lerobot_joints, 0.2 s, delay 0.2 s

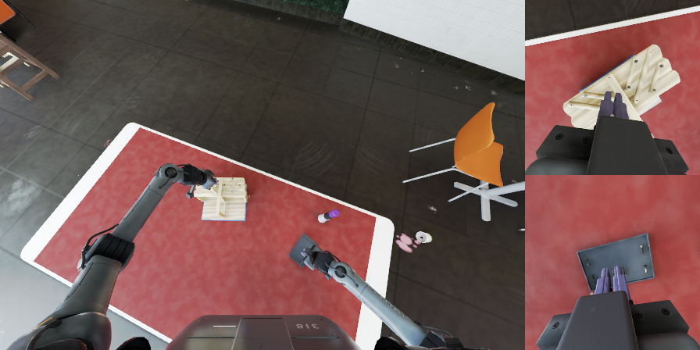R joints -23 36 -38 89 -12 -36 11, 168 -224 49, 14 16 -98, 74 -68 0, 10. L joints 25 33 -37 73 -56 -34 40, 512 245 200, 22 -23 -95, -70 -71 1, 6. Torso joints 703. Base. Head 0 69. Camera 216 0 1050, 36 0 -93, 0 -100 0
{"right_j1.pos": -22.8, "right_j2.pos": 35.6, "right_j3.pos": -38.2, "right_j4.pos": 89.2, "right_j5.pos": -12.3, "right_j6.pos": -35.8, "right_j7.pos": 11.5, "right_grip.pos": 10, "left_j1.pos": 24.6, "left_j2.pos": 33.5, "left_j3.pos": -37.1, "left_j4.pos": 72.5, "left_j5.pos": -56.2, "left_j6.pos": -34.0, "left_j7.pos": 40.4, "left_grip.pos": 7, "t1.pos": 702.6, "forward.pos": 0.0, "left.pos": 0.0, "turn_left.pos": 0.0, "pan.pos": -0.1, "tilt.pos": 68.7}

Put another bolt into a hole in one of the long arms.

{"right_j1.pos": -22.1, "right_j2.pos": 34.7, "right_j3.pos": -38.6, "right_j4.pos": 86.9, "right_j5.pos": -11.7, "right_j6.pos": -34.6, "right_j7.pos": 10.7, "right_grip.pos": 10, "left_j1.pos": 24.6, "left_j2.pos": 33.2, "left_j3.pos": -37.4, "left_j4.pos": 71.7, "left_j5.pos": -55.4, "left_j6.pos": -33.7, "left_j7.pos": 39.6, "left_grip.pos": 0, "t1.pos": 702.5, "forward.pos": 0.1, "left.pos": 0.0, "turn_left.pos": 0.0, "pan.pos": 0.0, "tilt.pos": 68.7}
